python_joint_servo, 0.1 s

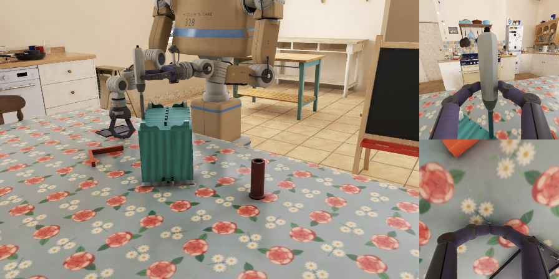R joints 27 -9 -12 52 13 -79 64, 429 -174 5, 0 0 -100, 48 -88 0, 0, tips 0 -6 129, 0 7 130. L joints 8 4 -20 101 7 -18 94, 568 155 322, 98 -22 -1, -22 -98 0, 23, tips 0 21 145, 0 -19 146. Torso joints 607. Base. Camera 1268 1015 494, -72 -61 -33, -64 77 -1
right.servo_j([0.466, -0.158, -0.218, 0.912, 0.233, -1.387, 1.114])
right.gripper.move(0.000)
right.move_thumb(0.000, -0.006, 0.129)
right.move_index(0.000, 0.007, 0.130)
left.servo_j([0.134, 0.071, -0.350, 1.767, 0.125, -0.316, 1.643])
left.gripper.move(0.023)
left.move_thumb(0.000, 0.021, 0.145)
left.move_index(0.000, -0.019, 0.146)
torso.move(0.607)
base.move(0.000, 0.000, 0.000)

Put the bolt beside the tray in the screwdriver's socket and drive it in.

right.servo_j([0.457, -0.154, -0.229, 0.953, 0.242, -1.420, 1.112])
right.move_thumb(0.000, -0.003, 0.128)
right.move_index(0.000, 0.000, 0.126)
left.servo_j([0.130, 0.073, -0.351, 1.760, 0.123, -0.318, 1.644])
left.gripper.move(0.008)
left.move_thumb(0.000, -0.006, 0.132)
left.move_index(0.000, 0.019, 0.125)
